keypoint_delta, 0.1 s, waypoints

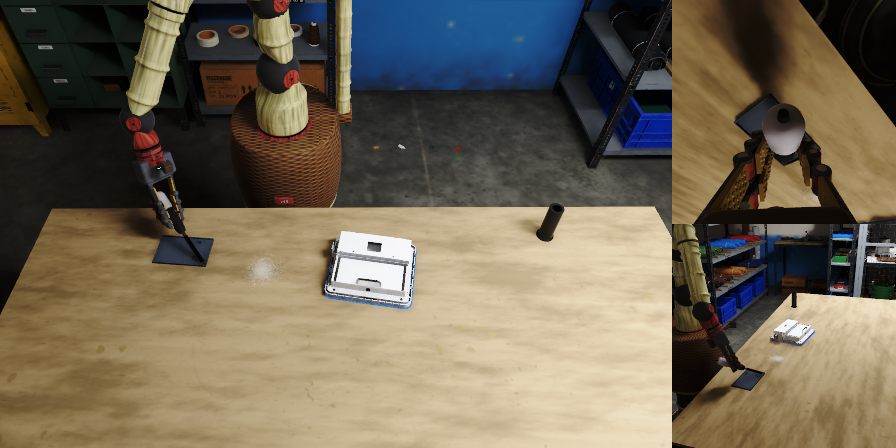R -444 1051 954, 16 93 -33, 67 14 73, 29. Base. Camera 1893, 0 75 66, 100 0 0

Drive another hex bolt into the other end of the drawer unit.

R500500498520503522481495479 B500499500
